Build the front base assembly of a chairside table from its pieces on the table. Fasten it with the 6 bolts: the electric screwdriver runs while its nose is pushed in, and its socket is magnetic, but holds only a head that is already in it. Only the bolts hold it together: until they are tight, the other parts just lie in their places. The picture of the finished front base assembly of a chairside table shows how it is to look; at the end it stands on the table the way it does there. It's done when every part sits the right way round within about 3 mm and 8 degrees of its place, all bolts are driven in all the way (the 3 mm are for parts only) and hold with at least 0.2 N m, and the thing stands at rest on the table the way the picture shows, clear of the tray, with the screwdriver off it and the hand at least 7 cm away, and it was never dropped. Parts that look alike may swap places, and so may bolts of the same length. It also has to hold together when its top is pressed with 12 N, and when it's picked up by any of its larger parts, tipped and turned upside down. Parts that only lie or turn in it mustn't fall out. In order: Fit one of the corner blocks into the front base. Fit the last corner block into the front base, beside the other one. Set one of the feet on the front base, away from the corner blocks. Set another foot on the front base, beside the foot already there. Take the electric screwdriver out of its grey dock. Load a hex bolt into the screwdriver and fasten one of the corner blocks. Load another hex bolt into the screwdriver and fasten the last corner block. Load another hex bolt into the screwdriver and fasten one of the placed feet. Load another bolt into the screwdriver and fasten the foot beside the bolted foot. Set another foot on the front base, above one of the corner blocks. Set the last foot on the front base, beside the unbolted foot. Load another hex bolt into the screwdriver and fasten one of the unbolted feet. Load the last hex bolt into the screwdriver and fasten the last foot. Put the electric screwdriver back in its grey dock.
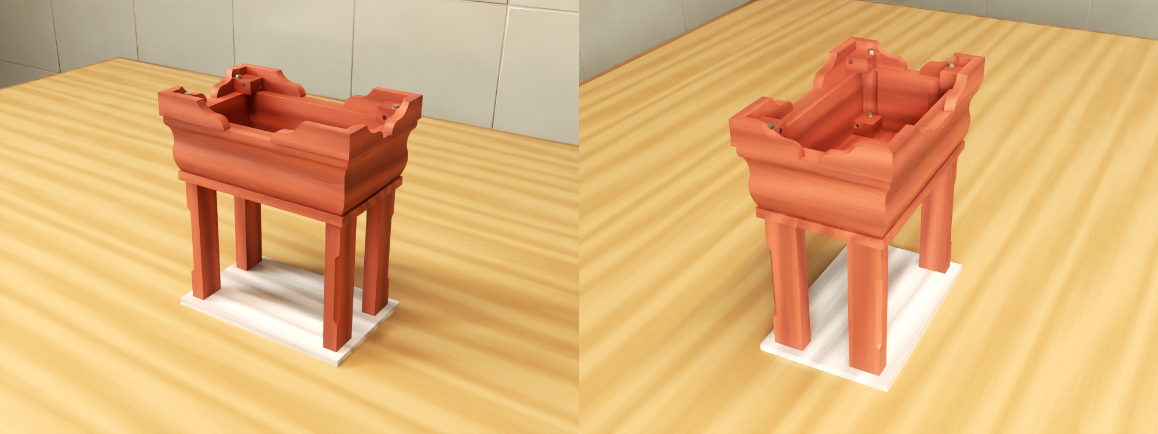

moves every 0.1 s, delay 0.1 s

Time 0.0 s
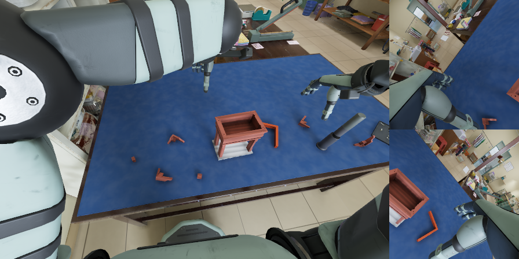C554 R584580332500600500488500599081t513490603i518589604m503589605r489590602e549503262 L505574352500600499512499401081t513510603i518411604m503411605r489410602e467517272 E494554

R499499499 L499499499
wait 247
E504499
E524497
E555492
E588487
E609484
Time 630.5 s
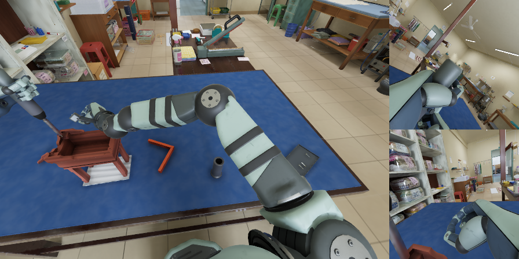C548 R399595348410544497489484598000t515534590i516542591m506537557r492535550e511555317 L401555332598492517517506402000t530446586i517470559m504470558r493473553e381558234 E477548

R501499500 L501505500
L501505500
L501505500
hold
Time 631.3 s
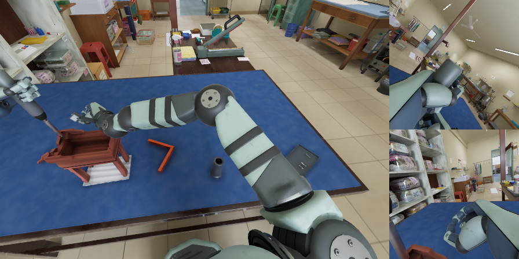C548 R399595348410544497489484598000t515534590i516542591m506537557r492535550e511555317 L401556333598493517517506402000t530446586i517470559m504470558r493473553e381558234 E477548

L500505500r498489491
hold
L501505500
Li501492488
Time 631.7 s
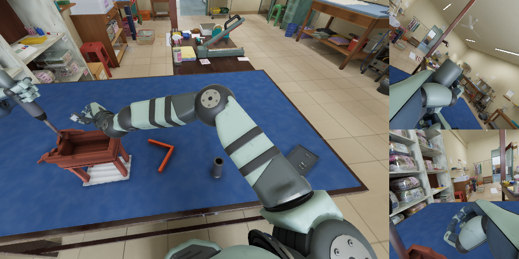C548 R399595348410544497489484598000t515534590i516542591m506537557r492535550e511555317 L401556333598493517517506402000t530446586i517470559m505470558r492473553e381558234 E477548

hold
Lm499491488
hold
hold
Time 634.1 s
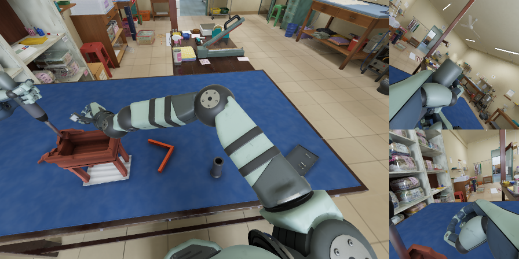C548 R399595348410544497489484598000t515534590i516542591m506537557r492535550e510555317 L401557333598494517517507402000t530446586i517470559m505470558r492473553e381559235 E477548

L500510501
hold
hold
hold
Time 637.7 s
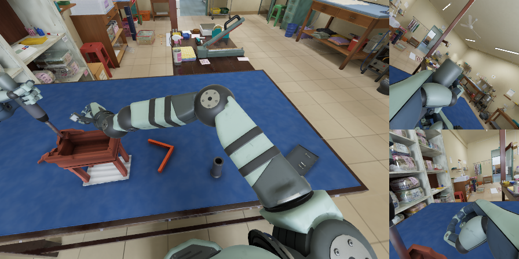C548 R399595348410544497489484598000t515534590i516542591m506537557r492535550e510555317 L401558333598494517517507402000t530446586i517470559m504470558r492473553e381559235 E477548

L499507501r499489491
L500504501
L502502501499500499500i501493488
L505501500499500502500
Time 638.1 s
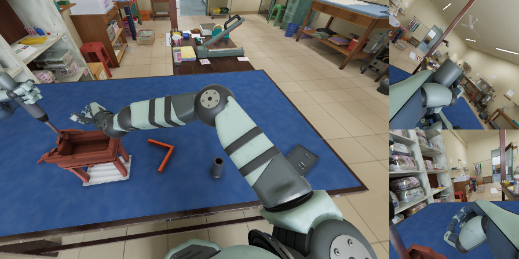C548 R399595348410544497489484598000t515534590i516542591m506537557r492535550e510555317 L401557333598493517517506402000t530446586i517470559m505470558r492473553e381559235 E477548

L509502501499500504500
L512504502499500506500
L515507503498500509500
L517509503498500511500
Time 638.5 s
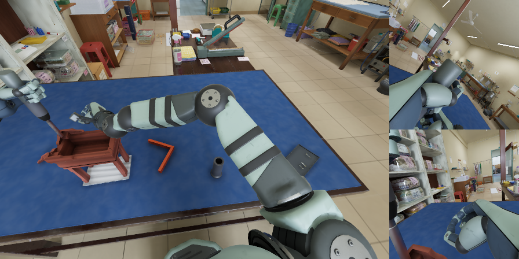C548 R399595348410544497489484598000t515534590i516542591m506537557r492535550e511555317 L405558334598501517517505402000t530446586i517470559m504470558r492473553e382555234 E477548

L519510502498500512500
L521511502497501513500
L522513503497501514500
L522514504497500514500
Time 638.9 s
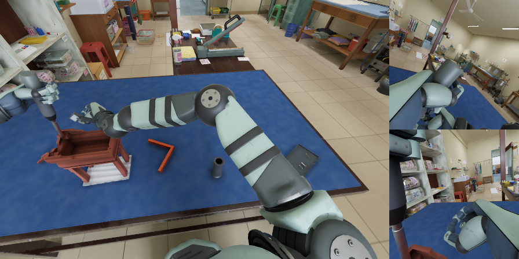C548 R399595348410544497489484598000t515534590i516542591m506537557r492535550e511555317 L413562335596521516516505401000t530446586i517470559m504470558r492473553e386546234 E477548

L519514503497500513500
L514512502498500510500
L510504500499500506500
L507495499m501491489
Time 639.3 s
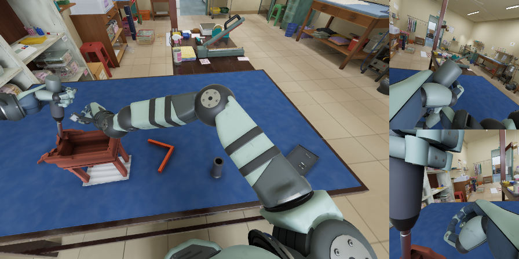C548 R399595348410544497489484598000t515534590i516542591m506537557r492535550e510555316 L420567336591538516515504401000t530446586i517470559m504470558r492473553e391537235 E477548

L505493499
L503495499r500489492
L502497499500500500500
L502498499
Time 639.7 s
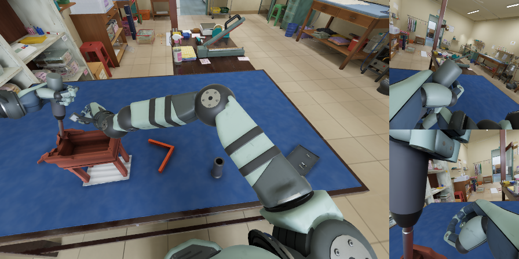C548 R399595348410544497489484598000t515534590i516542591m506537557r492535550e511555316 L421565336591538515515504401000t530446586i517470559m505470558r493473553e392536235 E477548

hold
Lm500491489
hold
hold
Lr499489492
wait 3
Lm499491489
Li501492488
hold
Lr498489491
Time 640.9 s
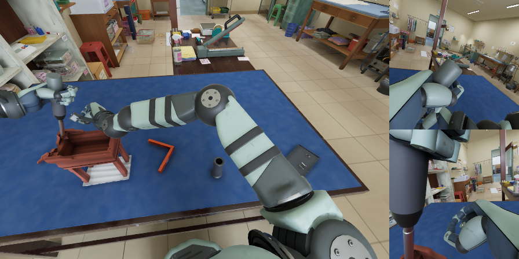C548 R399595348410544497489484598000t515534590i516542591m506537557r492535550e511555316 L421565336591538515515504401000t529446586i516470559m504470558r492473553e392536235 E477548

hold
hold
hold
Lm501491489
hold
Lr500489491
hold
hold
hold
hold
hold
hold
Lm500490490
hold
hold
hold
hold
Lm500491489
hold
hold
Li502492489r499489491
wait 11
Li501493488
hold
hold
hold
hold
hold
hold
hold
hold
hold
hold
Lm500491488
hold
hold
hold
hold
Lm500491489
hold
hold
hold
hold
Lr498489491
hold
hold
hold
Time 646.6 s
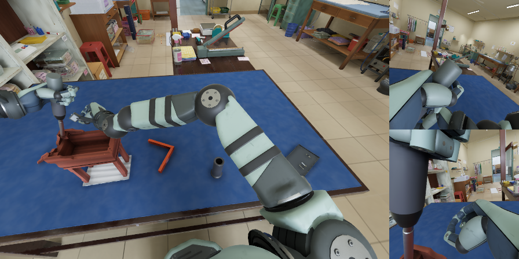C548 R399595348410544497489484598000t515534590i516542591m506537557r492535550e511555316 L421565336591538515515504401000t529446586i517470559m504470558r492473553e392536235 E477548

hold
Lr500489491
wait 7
Lr499489492
hold
hold
hold
hold
Lm501490489
hold
Lr499489491
R505498500 L502495499
R510497501 L502490499
R518495502500499500500t500501499i500499499m500500501r500500501 L503484498
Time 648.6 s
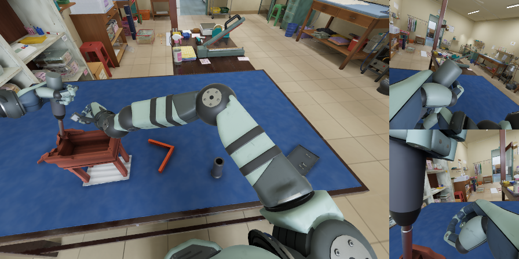C548 R401595348410544497489484598000t515534590i516542591m506537557r492535550e512555316 L421564336591538515515504401000t529446586i517470559m505470558r492473553e392536235 E477548

R526495503501498499500t499498499i499504500m500499503r500500503 L505480495500500499500
R535496504502497499500t500494500i499509500m500500505r500499505e531493511 L506478492501500495500
R541497503503495499500t500494501i499509501 L506477489502500491500
R546499502504493497500r500500503 L504479487503500488500m500491489
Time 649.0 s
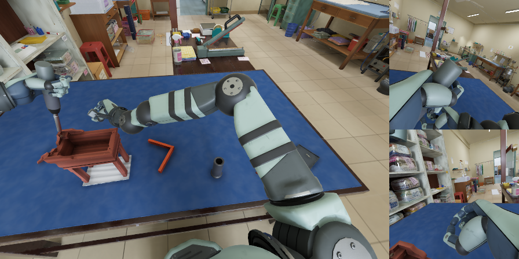C548 R413594350411545495485482597000t515530590i516548591m506536560r492534554e522551320 L423556334593532516515504401000t529446586i517470559m505470558r492473553e392534232 E477548

R549500501505491496500m500500501 L502482486503500486500
R550501499505489496500 L501485486502500486500
R551501498506488496500 L503486486502500486500
R552501498507488496500 L503487487502500488500
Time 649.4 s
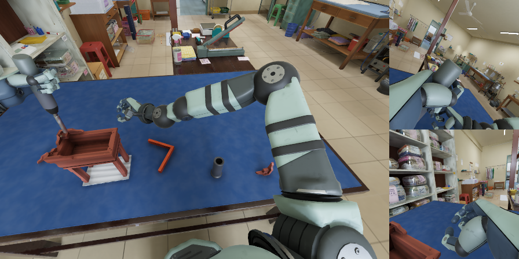C548 R434594350415551486470476592004t515527591i515552592m506537562r492534556e542546323 L424548329598510517517504401000t529446586i517470559m505470558r492473553e388538226 E477548

R551502498507487496500e549504497 L503488488502500489500
R551503498506487496500 L502490489502500492500m500490490
R551505498507487495500 L501492491501500495500
R550505498507486495500 L502493494501500497500
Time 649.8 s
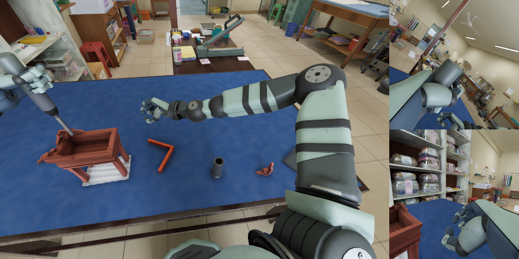C548 R456596350422558477452469582005t515527591i515552592m506537562r492534556e564546322 L424543324598495517518504402000t529446586i517470559m505470558r492473553e385542221 E477548

R549506497507486495500
R549507498507486495500
R549507498508486494500 Lm499491489
R549507497508486494500
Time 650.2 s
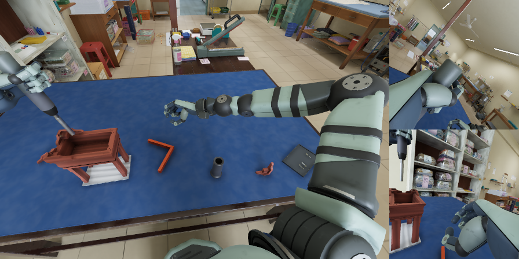C548 R478599349433567469434464566005t515527591i515552592m506537562r492534556e580548316 L424542323598492517518505402000t529446586i517470559m505470558r492473553e384542220 E477548

R548506496507486495500
R549506495507486494500 Lm500491489
R551507495508486494500
R550508495508486494500
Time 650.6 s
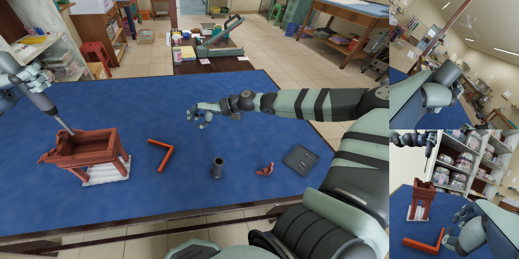C548 R500603347445576464419463546005t515527591i515552592m506537562r492534556e592549309 L424542323598492517518505402000t529446586i517470559m504470558r492473553e384542220 E477548

R549510495508486494500
R548510495508485494500
R548509495507485494500 Lm501491489
R548509495507486493500
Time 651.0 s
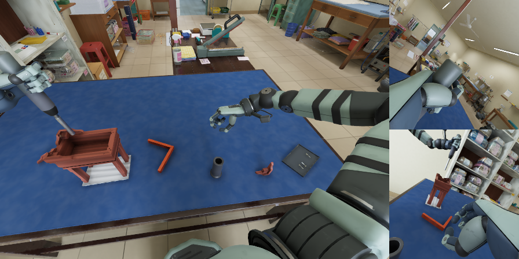C548 R522608345459584464409465522005t515527591i515552592m506537562r492534556e598549303 L424542323598492517518505402000t529446586i517470559m504470558r492473553e384542220 E477548

R548510494508486493500
R548510494508486494500
R548511496508487494500
R548511496508487493500
